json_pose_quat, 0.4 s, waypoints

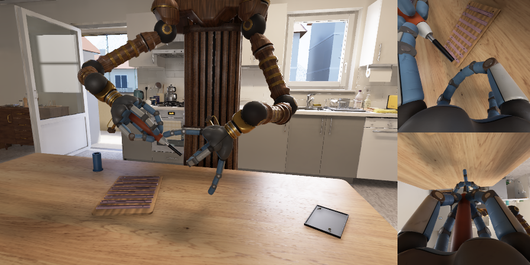R 638 -81 243, 3 79 -61, -65 48 59, 21, tips 0 -20 179, 21 -2 178, 2 21 177, -20 2 177. L 639 43 144, 9 -76 -64, -100 -7 -6, 0, tips 0 7 162, 127 0 171, 0 -8 162, -127 0 172. Base. Camera 1362 241 408, -96 -21 -20, -22 98 1
{"right": {"position": [0.638, -0.081, 0.243], "rotation": [0.167, -0.306, 0.842, 0.410], "gripper": 0.021, "thumb": [0.000, -0.020, 0.179], "index": [0.021, -0.002, 0.178], "middle": [0.002, 0.021, 0.177], "ring": [-0.020, 0.002, 0.177]}, "left": {"position": [0.639, 0.043, 0.144], "rotation": [0.270, 0.655, -0.625, 0.329], "gripper": 0.000, "thumb": [0.000, 0.007, 0.162], "index": [0.127, 0.000, 0.171], "middle": [0.000, -0.008, 0.162], "ring": [-0.127, 0.000, 0.172]}, "base": [0.000, 0.000, 0.000]}

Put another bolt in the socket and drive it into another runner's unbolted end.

{"right": {"position": [0.638, -0.081, 0.244], "rotation": [0.167, -0.307, 0.843, 0.410], "gripper": 0.006, "thumb": [0.001, 0.008, 0.161], "index": [-0.022, 0.000, 0.145], "middle": [0.001, -0.019, 0.147], "ring": [0.018, 0.001, 0.149]}, "left": {"position": [0.638, 0.040, 0.148], "thumb": [0.000, 0.006, 0.161], "index": [0.130, 0.000, 0.170], "middle": [-0.001, -0.007, 0.161], "ring": [-0.130, 0.000, 0.170]}}
